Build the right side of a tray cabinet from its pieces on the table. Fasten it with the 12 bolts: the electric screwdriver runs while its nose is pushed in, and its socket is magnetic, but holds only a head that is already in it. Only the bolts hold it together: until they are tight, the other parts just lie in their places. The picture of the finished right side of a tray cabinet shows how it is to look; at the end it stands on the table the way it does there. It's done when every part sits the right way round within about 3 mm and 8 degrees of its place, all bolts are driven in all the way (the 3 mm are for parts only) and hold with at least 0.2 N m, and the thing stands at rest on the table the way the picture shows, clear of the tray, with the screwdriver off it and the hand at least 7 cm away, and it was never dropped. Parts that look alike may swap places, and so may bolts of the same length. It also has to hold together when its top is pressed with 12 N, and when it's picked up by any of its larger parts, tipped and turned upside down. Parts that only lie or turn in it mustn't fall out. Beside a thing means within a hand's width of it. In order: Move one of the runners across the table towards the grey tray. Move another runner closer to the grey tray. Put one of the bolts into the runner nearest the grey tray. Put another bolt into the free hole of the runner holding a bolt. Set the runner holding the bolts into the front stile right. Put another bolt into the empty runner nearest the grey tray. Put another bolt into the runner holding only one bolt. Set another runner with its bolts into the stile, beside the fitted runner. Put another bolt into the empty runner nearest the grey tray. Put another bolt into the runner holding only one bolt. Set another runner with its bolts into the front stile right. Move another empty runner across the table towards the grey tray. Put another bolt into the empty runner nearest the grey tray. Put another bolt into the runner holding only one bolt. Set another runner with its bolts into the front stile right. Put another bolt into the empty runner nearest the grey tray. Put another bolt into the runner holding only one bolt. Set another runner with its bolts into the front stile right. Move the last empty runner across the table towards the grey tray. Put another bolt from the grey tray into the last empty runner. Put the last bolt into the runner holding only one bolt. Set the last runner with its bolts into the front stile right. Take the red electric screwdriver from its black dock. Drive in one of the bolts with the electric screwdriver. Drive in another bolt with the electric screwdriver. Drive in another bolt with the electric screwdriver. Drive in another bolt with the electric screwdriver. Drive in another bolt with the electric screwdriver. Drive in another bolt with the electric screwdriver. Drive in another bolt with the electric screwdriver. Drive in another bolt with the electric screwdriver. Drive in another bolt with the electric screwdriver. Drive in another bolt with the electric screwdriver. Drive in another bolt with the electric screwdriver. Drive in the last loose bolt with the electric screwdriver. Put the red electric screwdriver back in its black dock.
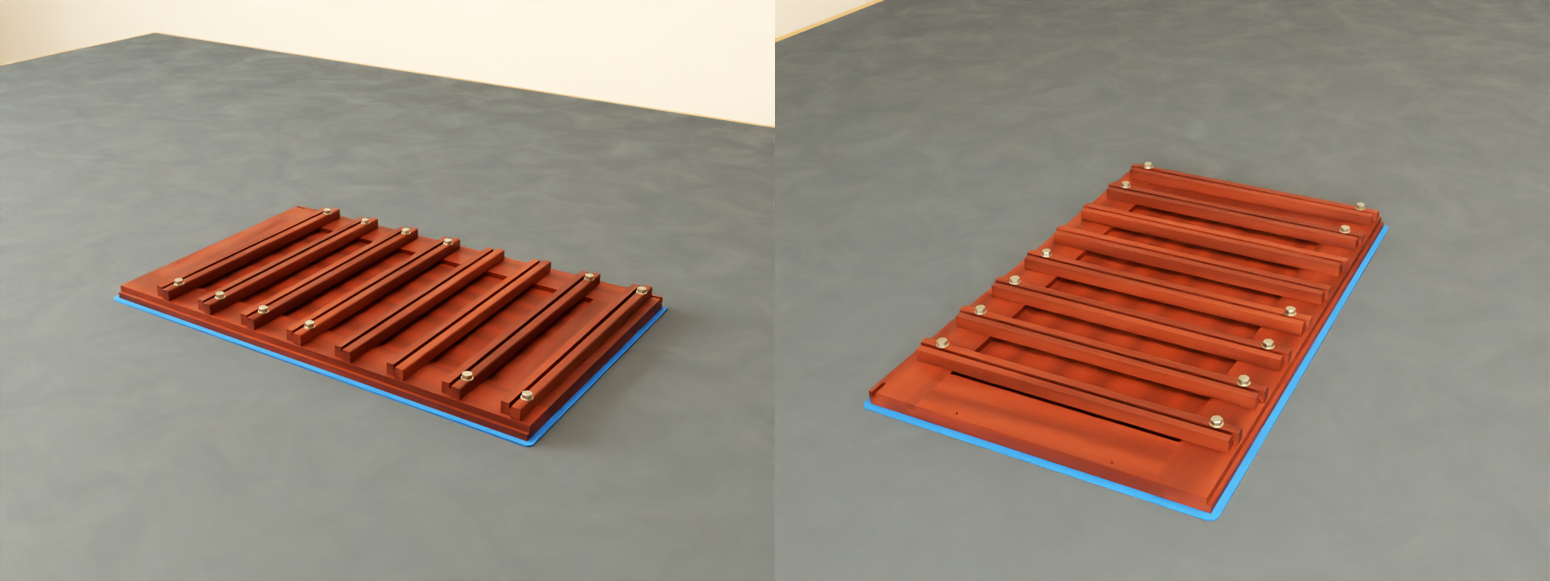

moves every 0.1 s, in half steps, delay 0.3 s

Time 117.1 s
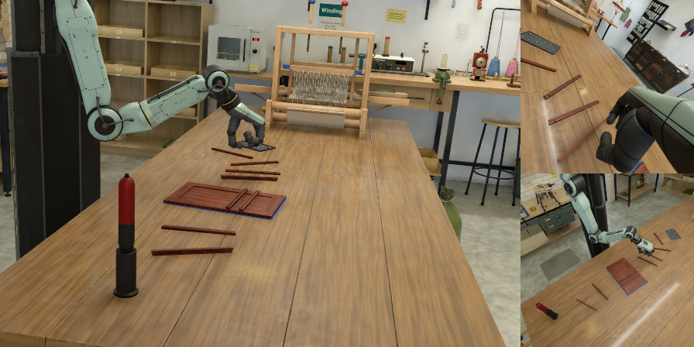C516 R497618709500600503590499544008t522537628i524576630m508553590r487548579e395596673

R499490467497508500500
R500496486
R502500496
hold
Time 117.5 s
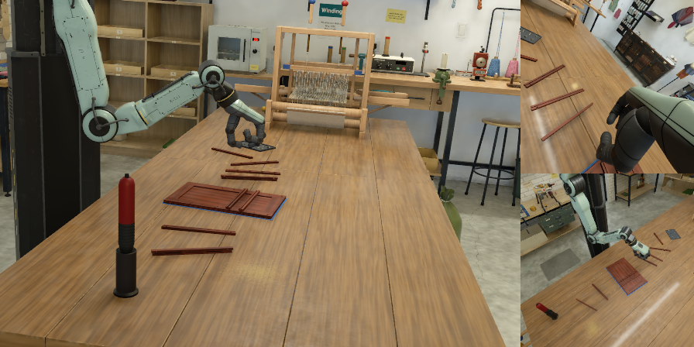C516 R497614697501600501593499536008t522537628i524576630m508553590r487548579e394596671

hold
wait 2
B496500500
B488500500
B478500500
